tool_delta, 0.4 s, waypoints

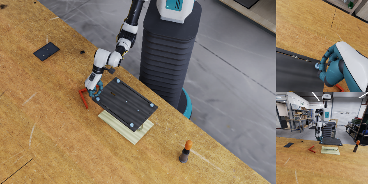R -143 1497 1034, 23 96 -14, -75 8 -66, 0, tips 18 40 106, 19 52 108, 7 44 68, -10 41 61, -21 40 55. Base. Camera 1703, 4 81 58, 100 -5 0

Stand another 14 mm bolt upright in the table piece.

R551505528493501483500t500501500i500499500r500500500l500500500 B500500500
